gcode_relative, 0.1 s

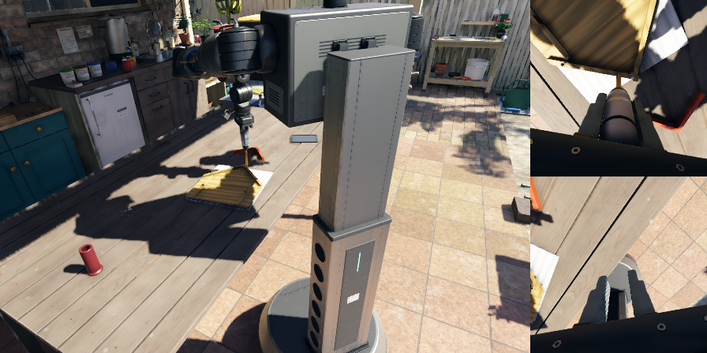R 451 -171 237, 0 0 -100, 0 -100 0, 25. L 504 129 173, 0 -1 -100, 100 1 0, 32. Base. Camera -753 518 767, 80 -30 -51, -38 -93 -4

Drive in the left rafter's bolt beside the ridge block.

T2 G91 G1 X0.3 Y0.0 Z-1.1 A0.0 B0.0 C0.0 S0.2
